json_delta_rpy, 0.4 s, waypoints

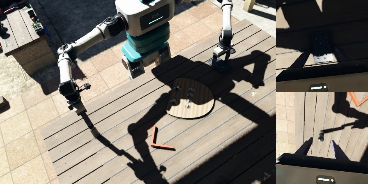R 390 -627 250, 0 0 -100, 100 -1 0, 80. L 402 352 18, 0 0 -100, -1 -100 0, 108. Base. Camera 1113 -584 1287, -54 21 -81, 51 85 -12

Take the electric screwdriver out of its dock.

{"right": {"position": {"x": -0.8, "y": -0.5, "z": 0.4}, "rotation": {"roll": 0.2, "pitch": 0.1, "yaw": -0.1}}, "left": {"position": {"x": 17.8, "y": -1.4, "z": 50.0}, "rotation": {"roll": 0.0, "pitch": -0.2, "yaw": -0.6}, "grip": 0.66}, "base": {"forward": -0.2, "left": 0.1, "turn_left": 0.0}}
